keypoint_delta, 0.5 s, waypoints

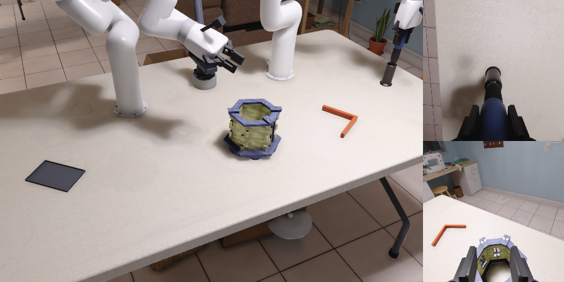R 64 523 1053, 82 38 -42, -49 11 -86, 40. L 733 607 1424, 0 100 -1, -86 -1 -51, 34. Camera 1572, 0 62 79, 100 0 0

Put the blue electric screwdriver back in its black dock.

R499500499501500502503501502 L500502500529500517471500483
